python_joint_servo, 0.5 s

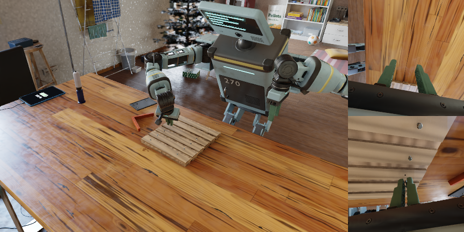R joints 120 32 -101 88 -77 101 36, 478 -208 60, -41 -18 -89, 34 -94 3, 6. L joints 139 59 -83 116 -71 105 -32, 432 279 267, -1 0 -100, 100 -4 -1, 41. Torso joints 350. Base. Camera 1392 498 818, -68 -51 -53, -60 80 1
right.servo_j([2.087, 0.563, -1.757, 1.542, -1.340, 1.759, 0.636])
right.gripper.move(0.006)
left.servo_j([2.425, 1.025, -1.455, 2.022, -1.245, 1.835, -0.558])
left.gripper.move(0.041)
torso.move(0.350)
base.move(0.000, 0.000, 0.000)

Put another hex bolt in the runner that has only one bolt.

right.servo_j([2.076, 0.560, -1.760, 1.536, -1.349, 1.750, 0.631])
right.gripper.move(0.000)
left.servo_j([2.425, 1.025, -1.455, 2.023, -1.246, 1.835, -0.556])
